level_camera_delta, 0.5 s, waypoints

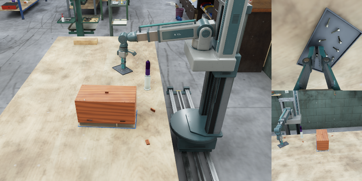R -96 881 1696, -2 100 -6, -36 -6 -93, 6. Base. Camera 899, 0 55 84, 100 0 0

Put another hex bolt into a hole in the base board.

R500482490502494500494 B500500500
